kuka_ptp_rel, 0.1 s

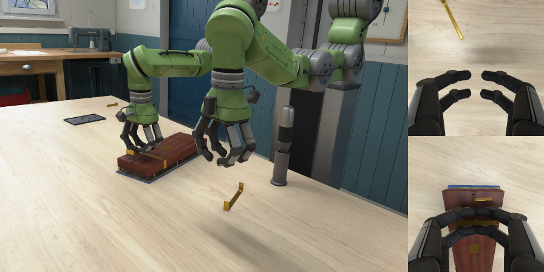R joints -10 0 76 18 39 -116 118, 552 -118 63, -1 -1 -100, 36 -93 0, 0, tips 18 -7 130, 18 6 130, -18 6 130, -18 -6 130. L joints 5 12 62 39 63 -151 -32, 581 243 166, 0 -1 -100, -1 100 -1, 16, tips 19 16 130, 18 -16 131, -18 -16 131, -18 16 130. Torso joints 677. Base. Camera 1007 680 423, -62 -72 -32, -77 64 5

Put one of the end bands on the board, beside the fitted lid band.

R: PTP_REL {A1 -0.09, A2 0.31, A3 -0.56, A4 -0.16, A5 -0.07, A6 0.71, A7 0.49}
L: PTP_REL {A1 0.00, A2 -0.06, A3 0.06, A4 0.01, A5 0.02, A6 -0.02, A7 0.02}
L: GRIP(15.2)
